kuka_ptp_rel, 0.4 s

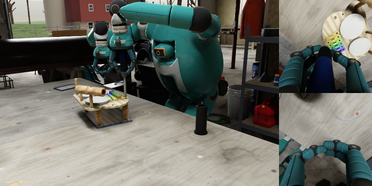R joints 84 54 -47 114 -96 105 -61, 451 -140 132, 0 0 -100, 70 -71 0, 0, tips 0 -5 128, 12 3 129, -12 4 130. L joints 106 59 -65 88 -83 101 7, 540 181 205, -5 0 -100, 69 -72 -4, 17, tips 0 18 145, 12 -18 146, -12 -14 147. Torso joints 415. Base. Camera 1105 1008 383, -59 -76 -26, -79 62 -3

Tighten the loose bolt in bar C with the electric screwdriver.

R: PTP_REL {A1 0.03, A2 -0.01, A3 0.01, A4 -0.07, A5 0.00, A6 0.01, A7 -0.05}
L: PTP_REL {A1 -0.54, A2 -0.11, A3 -0.16, A4 0.42, A5 -0.40, A6 -0.63, A7 0.30}
L: GRIP(2.0)
